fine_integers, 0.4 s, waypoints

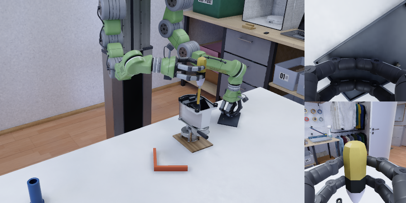R 609 -116 1134, 64 76 -7, 76 -64 0, 26, tips 19 -21 146, 18 21 145, -18 21 146, -18 -21 146. L 472 250 762, 0 0 -100, 1 -100 0, 0, tips 18 6 129, 18 -6 129, -18 -7 130, -18 7 130. Base. Camera 1478 -949 1597, -73 51 -45, 57 82 1
60915,-11571,113352,-17706,-8240,-16527,2607,1859,-2104,14569,1842,2104,14545,-1842,2086,14578,-1842,-2136,14557,47170,24996,76186,31402,140,-74,0,1842,576,12948,1842,-598,12888,-1842,-679,12978,-1842,675,12978,0,0,0

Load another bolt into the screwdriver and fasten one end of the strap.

60871,-11577,113432,-17700,-8241,-16533,1120,1881,1092,12969,1942,-2426,11637,-1742,-2592,11487,-1742,2301,11933,47212,25013,77926,31403,138,-54,0,1842,162,12666,1842,83,12496,-1842,149,12473,-1842,-156,12471,-19,5,1
